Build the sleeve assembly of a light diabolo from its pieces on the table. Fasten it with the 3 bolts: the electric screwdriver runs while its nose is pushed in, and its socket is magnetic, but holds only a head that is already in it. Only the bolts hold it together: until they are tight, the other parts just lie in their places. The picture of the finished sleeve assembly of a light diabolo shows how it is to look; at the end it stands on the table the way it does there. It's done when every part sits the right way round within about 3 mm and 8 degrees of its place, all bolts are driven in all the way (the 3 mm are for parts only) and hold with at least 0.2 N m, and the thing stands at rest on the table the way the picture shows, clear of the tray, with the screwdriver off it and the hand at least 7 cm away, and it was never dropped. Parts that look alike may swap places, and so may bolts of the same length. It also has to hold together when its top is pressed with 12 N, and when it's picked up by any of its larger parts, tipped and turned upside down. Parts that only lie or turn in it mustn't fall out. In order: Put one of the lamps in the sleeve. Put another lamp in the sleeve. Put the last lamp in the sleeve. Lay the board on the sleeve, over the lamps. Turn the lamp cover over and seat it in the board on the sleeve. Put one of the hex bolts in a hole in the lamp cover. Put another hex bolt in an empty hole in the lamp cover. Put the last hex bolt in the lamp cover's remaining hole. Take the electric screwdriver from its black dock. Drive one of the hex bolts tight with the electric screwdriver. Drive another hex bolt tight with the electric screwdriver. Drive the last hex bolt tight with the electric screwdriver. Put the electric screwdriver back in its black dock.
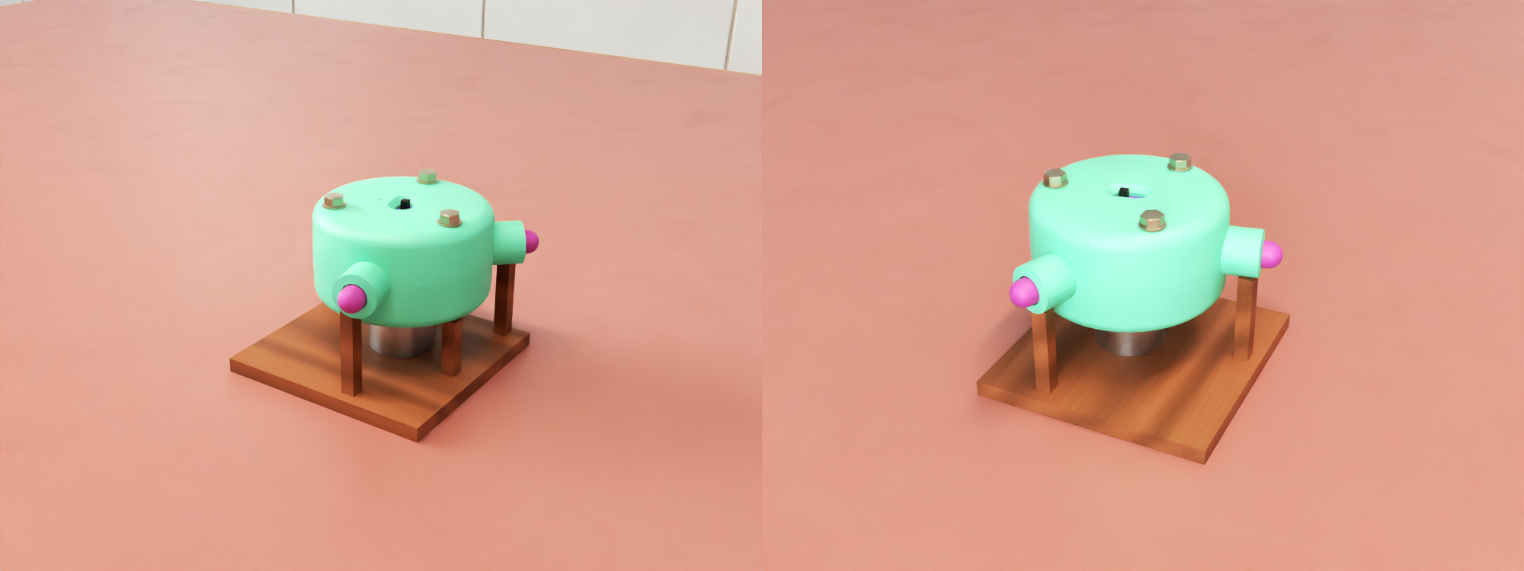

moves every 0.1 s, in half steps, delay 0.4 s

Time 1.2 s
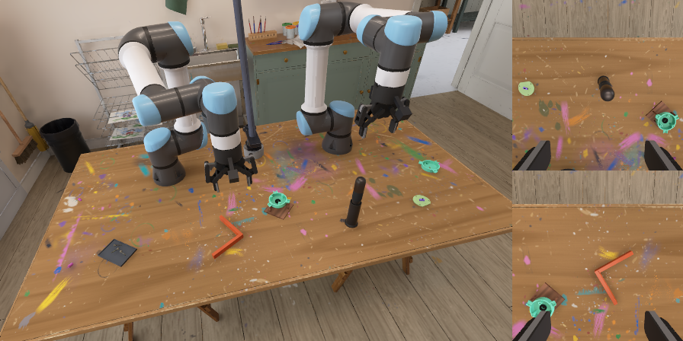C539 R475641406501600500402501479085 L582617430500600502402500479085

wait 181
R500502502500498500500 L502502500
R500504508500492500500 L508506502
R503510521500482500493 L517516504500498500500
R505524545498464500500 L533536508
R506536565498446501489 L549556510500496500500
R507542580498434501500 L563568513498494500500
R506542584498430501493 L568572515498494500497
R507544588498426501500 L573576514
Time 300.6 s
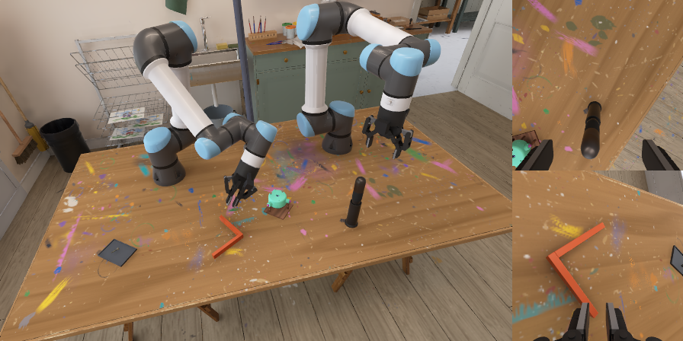C539 R465684432452579462417446491017 L592637436500600501567501426082

R406508473524460529500
R402514478523460530500
R401518482525462531500
R401520484526462529500
R401520484526462529500
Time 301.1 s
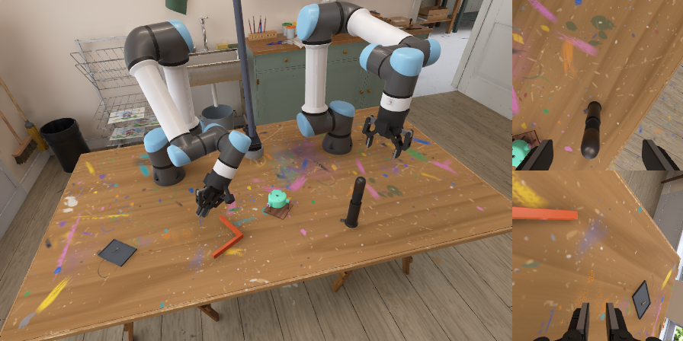C539 R439684420448576461444435449017 L592637436500600501567501426082

R401520484527462531500
R403520484527464531500
R401522484527464531500
R399524483527464531500
R397524483527464531500
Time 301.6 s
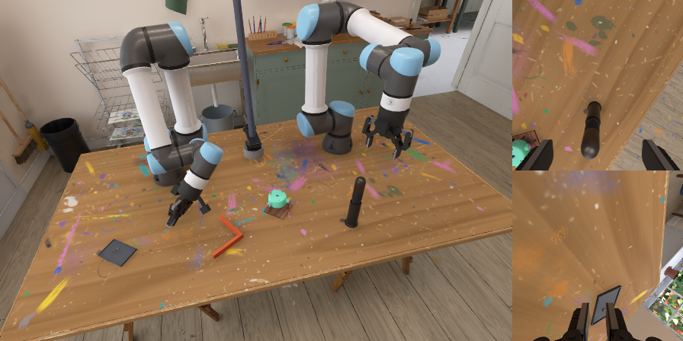C539 R413689415444572458486442419017 L592637436500600501567501426082

R400524481527466531500
R400524481529466532500
R405526483528468530500
R415528485526472527500
R439528489518480521500
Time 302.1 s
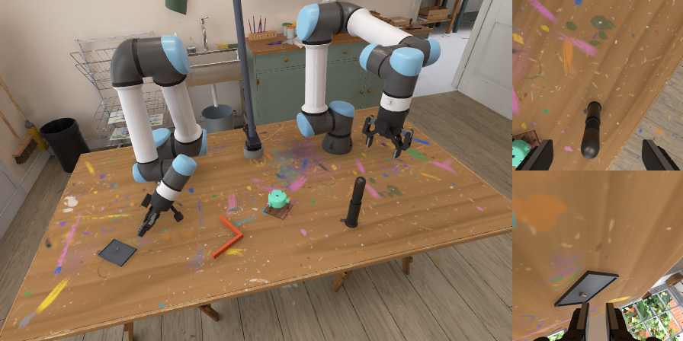C539 R385695411440567457530468410017 L592637436500600501567501426082

R463530491509486515500
R483524496
R495518497501498502500
R500508498
hold
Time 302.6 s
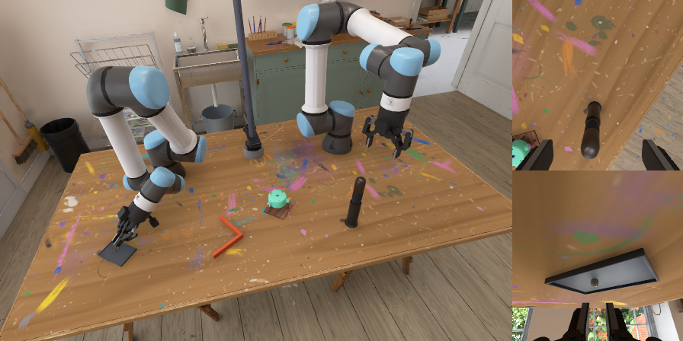C539 R364702408436563456555498417017 L592637436500600501567501426082

hold
hold
hold
hold
hold
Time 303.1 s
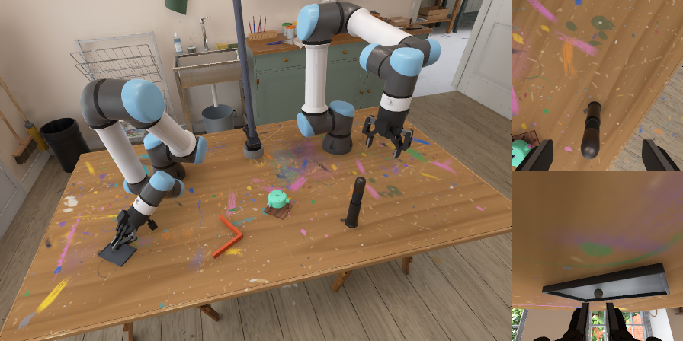C539 R363705407436562455557500418017 L592637436500600501567501426082

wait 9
R500502500
hold
R502504500500498500500
R502506500
R502508500502498500500
R500510500
R500510500
R500510500
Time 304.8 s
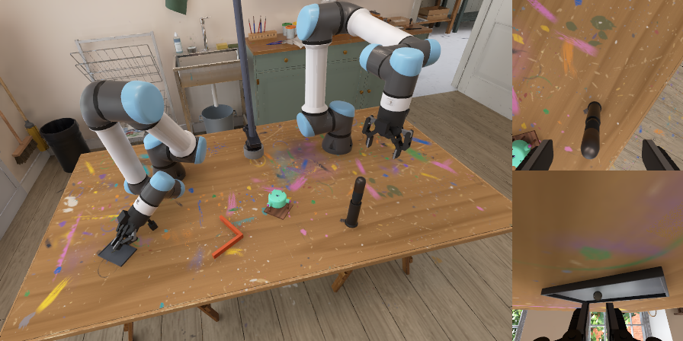C539 R363706407436562455558500418017 L592637436500600501567501426082

R500508500
R500500500
hold
hold
hold
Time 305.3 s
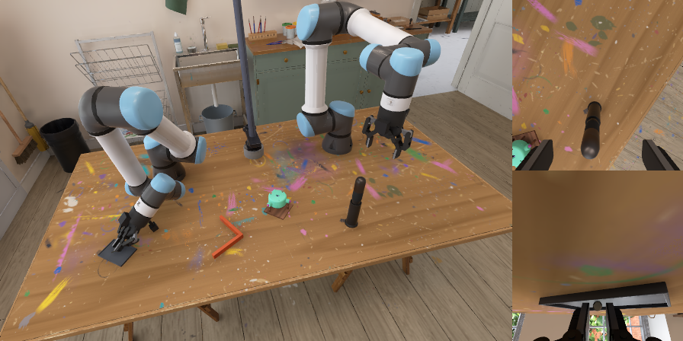C539 R363708407436562455558500419017 L592637436500600501567501426082

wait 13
R500500500500500500490
hold
hold
hold
hold
R500500500500500500497
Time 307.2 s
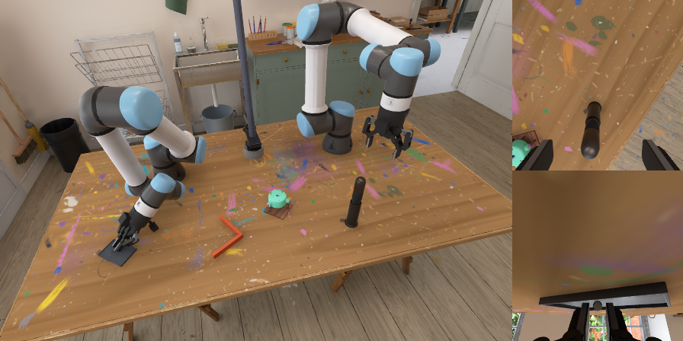C539 R363708407436562455558500419015 L592637436500600501567501426082

hold
R500500500500500500497
R500500500500500500497
R500500500500500500497
R500500500500500500497
R500500500500500500497
R500500500500500500497
R500500500500500500497
R500500500500500500497
R500500500500500500497
R500500500500500500497
R500500500500500500497
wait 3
R500500500500500500497
R500500500500500500497
R500500500500500500497
hold
hold
R500496500
R502492500
R510484502502500499500
R520476503506498499500
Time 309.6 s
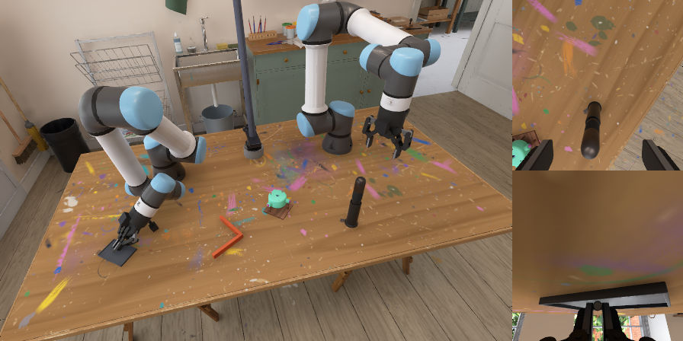C539 R363708407436562455558501419008 L592637436500600501567501426082

R542474504515496498500
R566478506523494498497
R584478509528492497500
R595480509531490493500
R600478510533488492500
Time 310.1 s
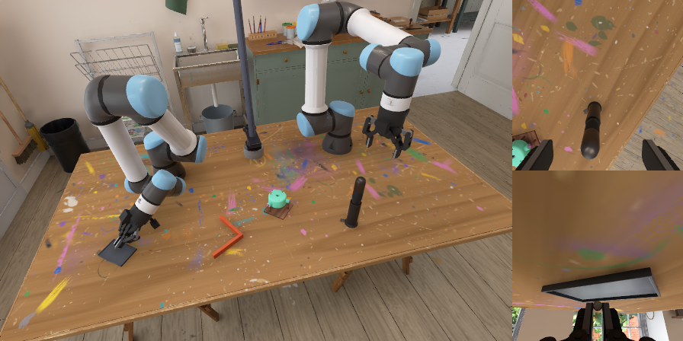C539 R367704408437564456559503419008 L592637436500600502567501426082

R600478510535488490500
R597480509533488490500
R598480510533488490500
R600480512533486490500
R600482512532486487500
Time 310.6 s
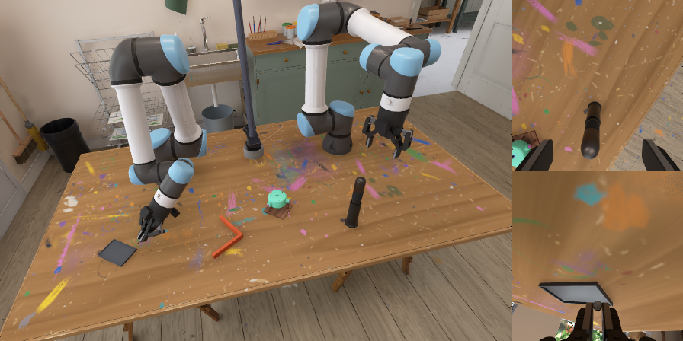C539 R391698410442575469566521428008 L592637436500600502567501426082

R600482512532486487500
R600482512532486487500
R600484510530486487500
R602486511530486487500
R600488510531486485500
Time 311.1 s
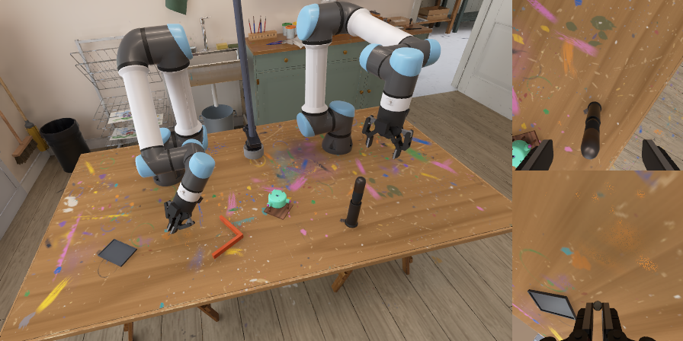C539 R418693414451586486577535446008 L592637436500600502567501426082

R600490510531486485500
R602490513531486485500
R600488512529486482500
R600484510529486482500
R600484512529486482500
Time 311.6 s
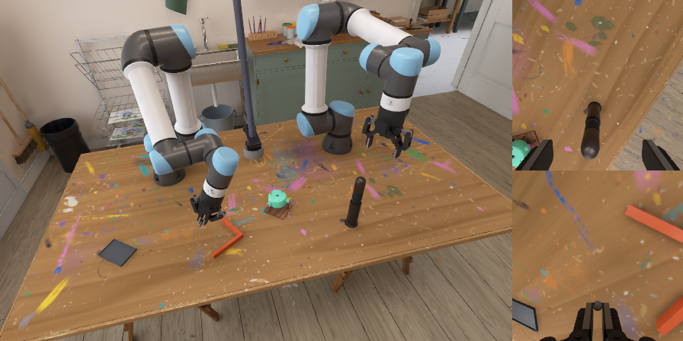C539 R445688417461592504587538467008 L592637436500600501567501426082

R599486518528484480500
R595490525528484480500
R591496533526486480500
R590502543526486480500
R589502547526486478500
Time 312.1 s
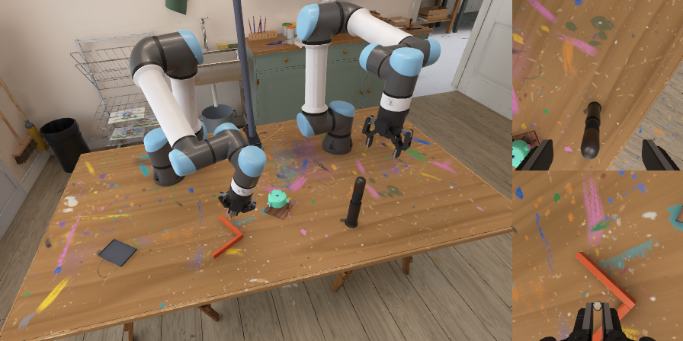C539 R472683422472593523594531490008 L592637436500600501567501426082

R591502549526486478500
R585504546524488479500
R576510542521488481500
R553516528516492483500
R533524518511496488500
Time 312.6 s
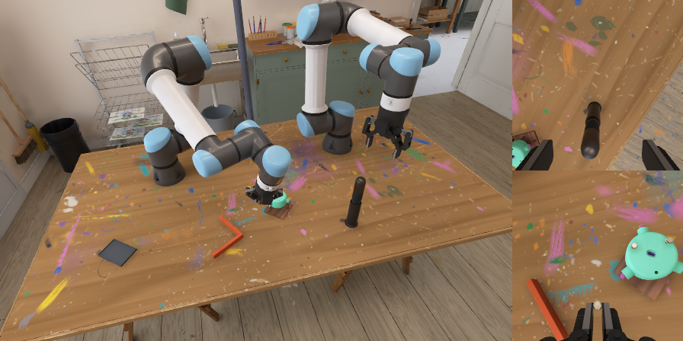C539 R496681433483590540598515509008 L592637436500600501567501426082

R515522506
R506516499
R501508496
hold
hold
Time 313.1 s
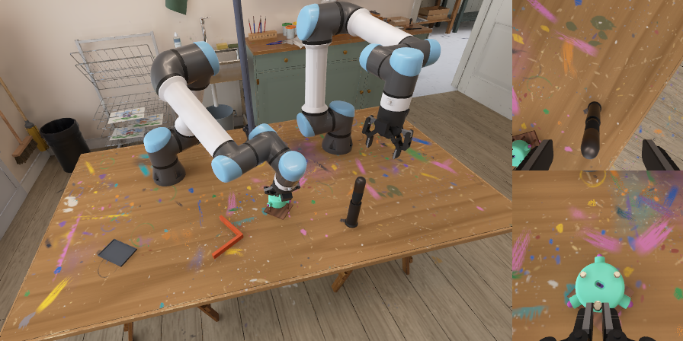C539 R510684443490585552598500519008 L592637436500600501567501426082

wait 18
R500502502
R500506502
R500508502498498500500
R500506502498498501500
R500504502
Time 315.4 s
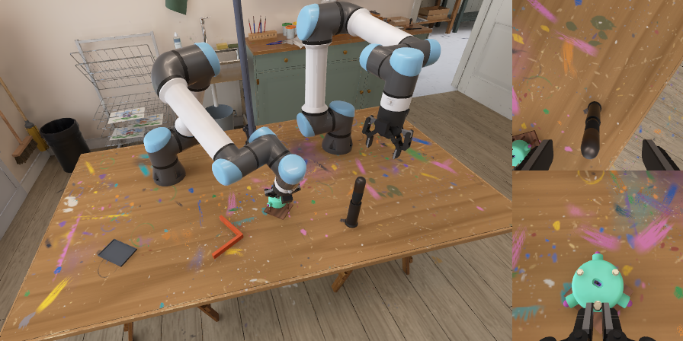C539 R511686442491585552598500518008 L592637436500600501567501426082

R500504500
hold
hold
hold
hold
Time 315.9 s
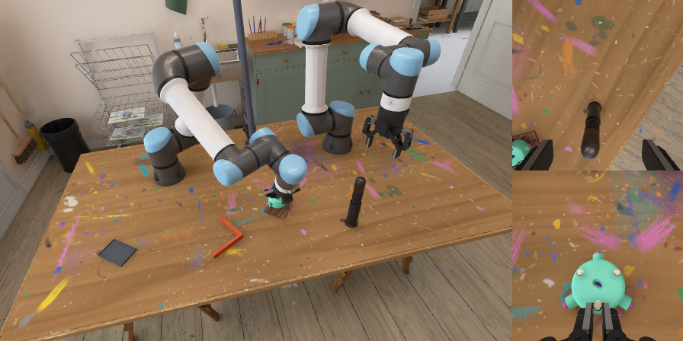C539 R511687443490586551598501519008 L592637436500600501567501426082

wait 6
R500500500498500500500
R500500500499500498500
R500502500499500498500
R500504500
R500508500498500500500
R500512500
R500512500
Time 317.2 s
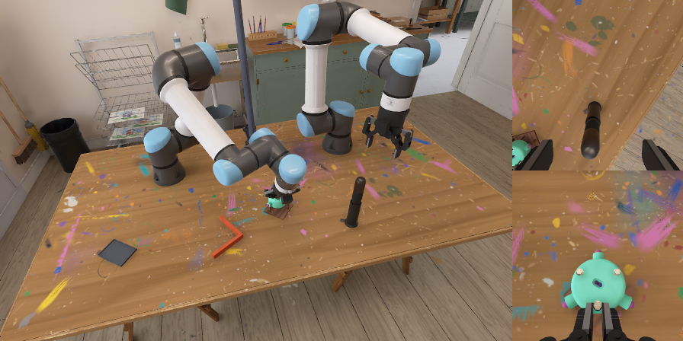C539 R511688443490586550598500519008 L592637436500600501567501426082

R500512500
R500510500
R500512500
R500510500
R500506500
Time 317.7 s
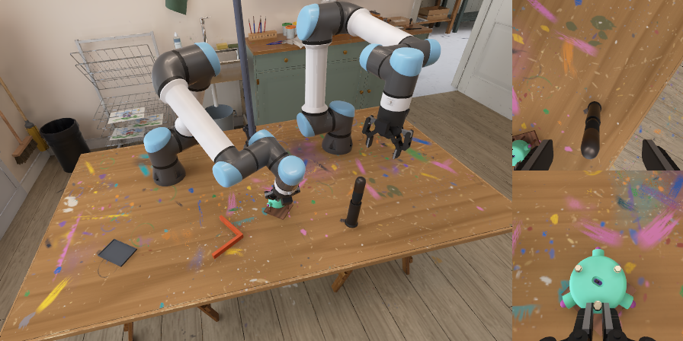C539 R511690443491586549598500519008 L592637436500600501567501426082

R500504500
hold
R500500500
hold
hold
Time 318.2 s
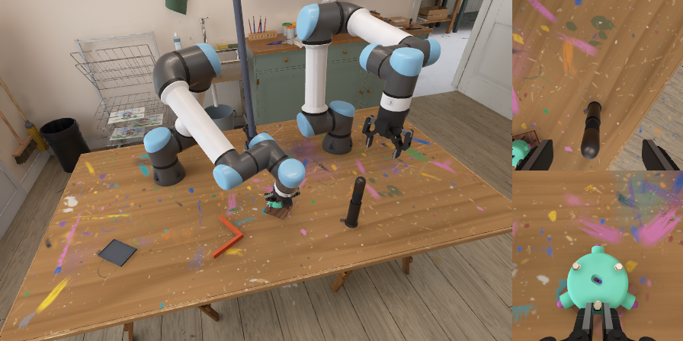C539 R511692443491586549598499519009 L592637436500600501567501426082

hold
hold
hold
hold
hold
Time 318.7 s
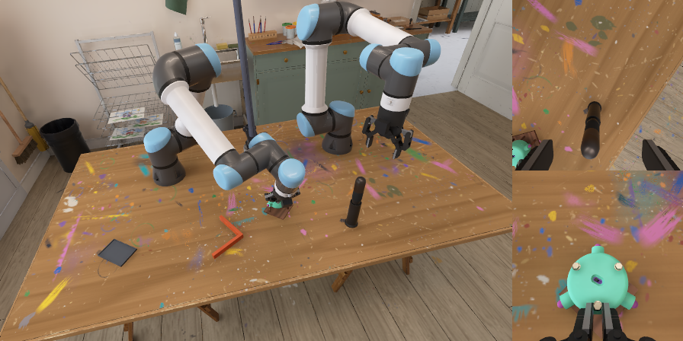C539 R511692443491587549598499519009 L592637436500600501567501426082

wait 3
R500500500500500500515
hold
hold
R500500500500500500490
hold
hold
R500500500500500500503
hold
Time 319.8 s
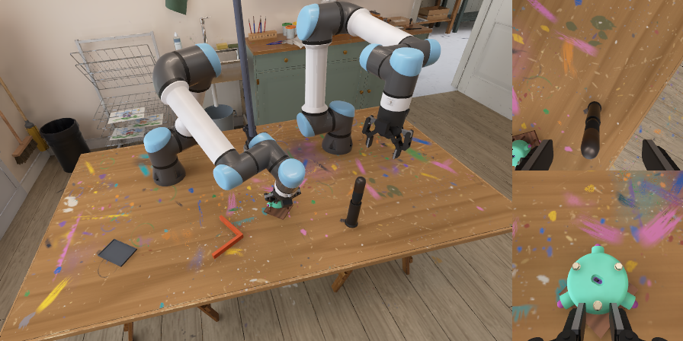C539 R511692443491587549598499519023 L592637436500600501567501426082

R500496500
R500492498
R501482494
R502470492
R502468492
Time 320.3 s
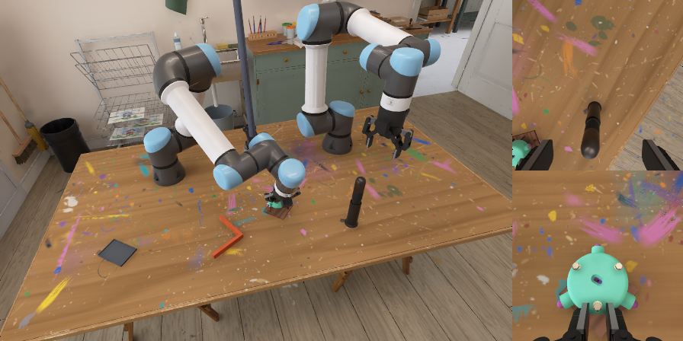C539 R511692443491586549598500519017 L592637436500600501567501426082

R500478492
R499488494
hold
hold
hold
